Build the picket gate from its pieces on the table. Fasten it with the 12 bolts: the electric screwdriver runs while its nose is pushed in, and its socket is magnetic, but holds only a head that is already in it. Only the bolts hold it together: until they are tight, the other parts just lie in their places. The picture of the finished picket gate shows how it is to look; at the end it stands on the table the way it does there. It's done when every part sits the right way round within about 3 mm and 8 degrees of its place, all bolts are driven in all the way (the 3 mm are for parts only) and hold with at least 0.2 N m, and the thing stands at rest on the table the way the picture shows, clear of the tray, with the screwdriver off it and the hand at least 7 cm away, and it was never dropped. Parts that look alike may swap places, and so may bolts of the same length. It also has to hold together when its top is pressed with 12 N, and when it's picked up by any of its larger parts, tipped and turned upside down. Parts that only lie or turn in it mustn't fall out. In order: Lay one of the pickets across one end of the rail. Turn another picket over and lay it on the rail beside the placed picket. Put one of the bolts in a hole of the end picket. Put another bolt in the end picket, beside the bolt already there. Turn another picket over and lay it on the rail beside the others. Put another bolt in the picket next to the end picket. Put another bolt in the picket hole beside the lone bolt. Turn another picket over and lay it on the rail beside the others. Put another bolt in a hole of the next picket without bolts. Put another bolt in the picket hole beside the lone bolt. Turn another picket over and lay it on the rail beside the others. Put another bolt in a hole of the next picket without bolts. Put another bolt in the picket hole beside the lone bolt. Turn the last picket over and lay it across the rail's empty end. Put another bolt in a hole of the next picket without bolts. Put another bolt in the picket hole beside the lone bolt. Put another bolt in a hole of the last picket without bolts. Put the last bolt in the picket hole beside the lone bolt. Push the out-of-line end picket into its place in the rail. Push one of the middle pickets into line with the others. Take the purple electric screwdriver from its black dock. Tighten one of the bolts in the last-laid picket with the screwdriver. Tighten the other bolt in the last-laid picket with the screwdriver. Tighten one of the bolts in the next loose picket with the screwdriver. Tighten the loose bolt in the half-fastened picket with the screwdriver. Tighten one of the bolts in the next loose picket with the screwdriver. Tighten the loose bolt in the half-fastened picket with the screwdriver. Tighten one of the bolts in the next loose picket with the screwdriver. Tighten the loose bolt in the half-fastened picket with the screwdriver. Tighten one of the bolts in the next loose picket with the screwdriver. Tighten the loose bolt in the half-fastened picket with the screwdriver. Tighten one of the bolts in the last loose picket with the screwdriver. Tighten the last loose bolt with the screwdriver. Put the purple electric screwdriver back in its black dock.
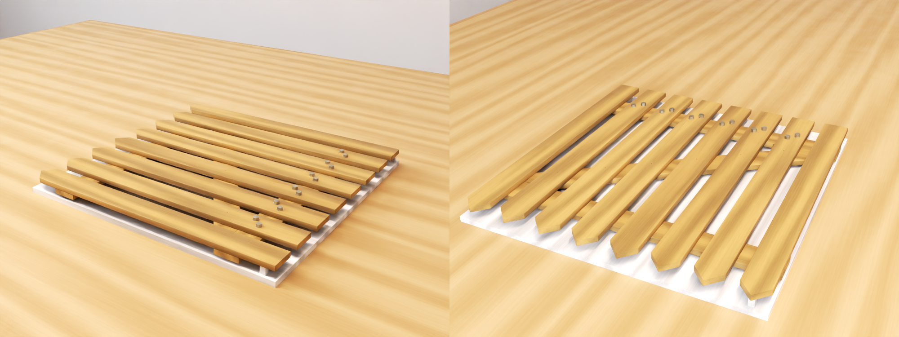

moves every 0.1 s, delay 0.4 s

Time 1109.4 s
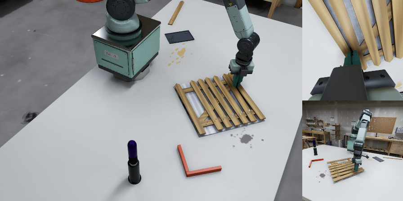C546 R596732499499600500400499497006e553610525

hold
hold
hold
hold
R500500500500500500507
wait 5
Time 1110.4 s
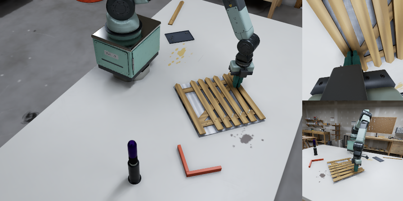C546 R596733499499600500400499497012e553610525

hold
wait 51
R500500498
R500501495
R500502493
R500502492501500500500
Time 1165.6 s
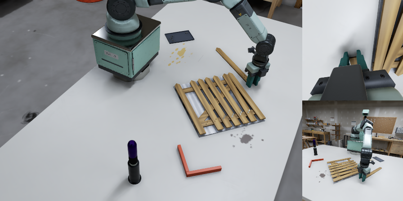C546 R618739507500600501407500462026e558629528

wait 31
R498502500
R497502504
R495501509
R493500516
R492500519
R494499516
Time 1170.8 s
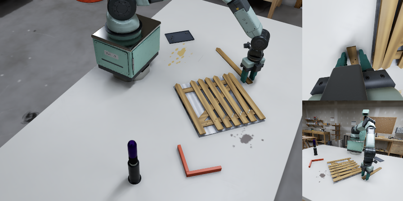C546 R615739515500600501407500463040e558625534

hold
R500502500500500500497
hold
R500502500500500500497
hold
R500502500500500500497
R500501500
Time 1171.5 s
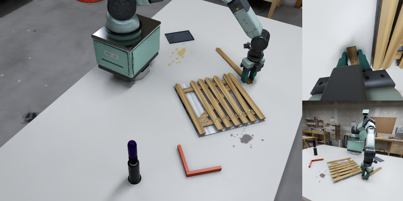C546 R615739515500600501407500463035e558625534

R500501500501500500497
hold
R500501500500500500497
hold
R500501500500500500497
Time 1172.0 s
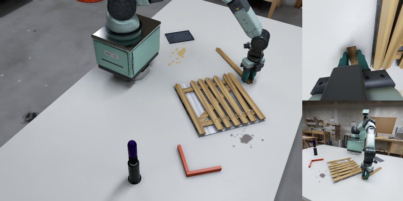C546 R615739515500600500407500463030e558625534

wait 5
Re500498489
hold
hold
hold
hold
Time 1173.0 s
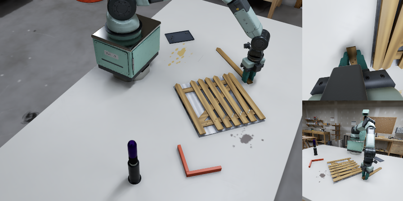C546 R615739515500600501407500463026e558625532

R499499500
R499495500
R500487500
R500480500
R498476496
R495474492
R488476483
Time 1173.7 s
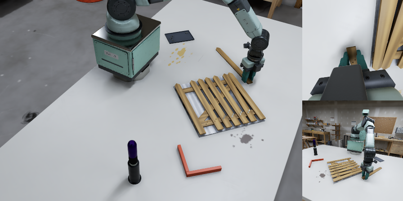C546 R614738515500600501407500463026e557623532

R482479476
R476483468500501500500
R473486465500502500500
R471490462
R470492461500501501500
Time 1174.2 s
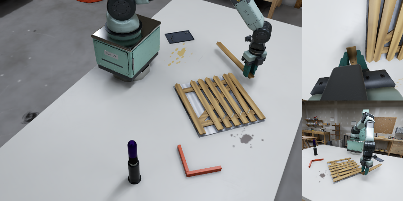C546 R611726510500600501407500463026e553611528

R469496459499502501500
R469499458499502500500
R467500458
R466499458500501500500
R467499459500502500500
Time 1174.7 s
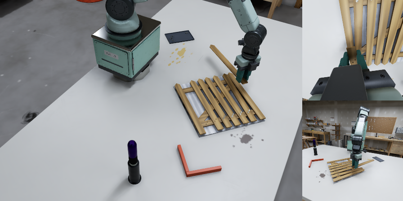C546 R596719491500600501406500465026e547600516

R468499457
R467501457500502501500
R468504458
R469506457499502500500
R469507458
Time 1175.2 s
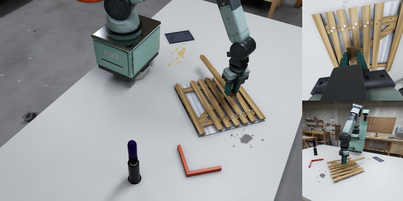C546 R581719471500600500405500468026e542597504

R471510463
R477513470500501500500
R486515481
R492516490
R498513497
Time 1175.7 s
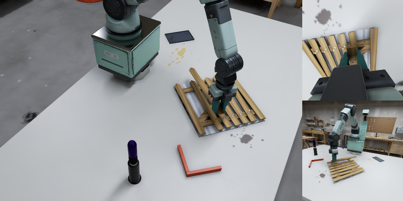C546 R564721448500600499405500470026e534597487

R499509499
R500504500
hold
hold
hold
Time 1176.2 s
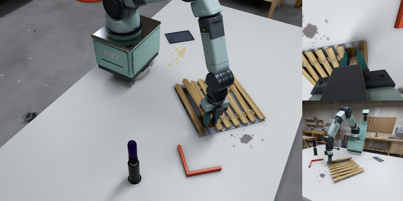C546 R557729439500600499404500471026e532603479

R500500500
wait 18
R500501500
R500504501
R501507501
R501510501500501500500
R501510501
R501508501
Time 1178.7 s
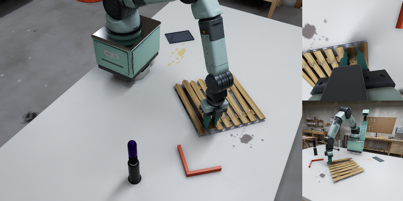C546 R557731439500600499404500471026e532604478

R501505500
hold
hold
R500500500
hold
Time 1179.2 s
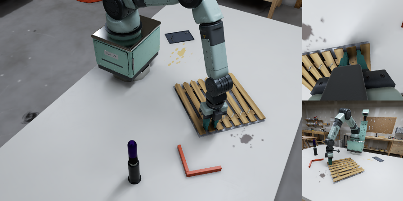C546 R557735439500600499404500472026e533607477

hold
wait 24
R499499500499499500500
hold
hold
hold
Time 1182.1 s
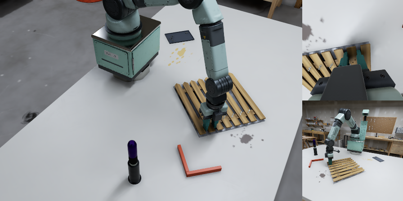C546 R557735439500600499404500472026e533608477

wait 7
R500501500
hold
R500502500
hold
R500501500
R500501500
hold
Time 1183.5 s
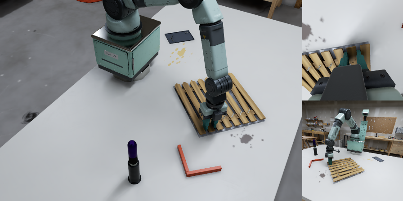C546 R557735439500600498404499471026e534608477

hold
R500501500500500500500
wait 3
R500501500500500500504
hold
hold
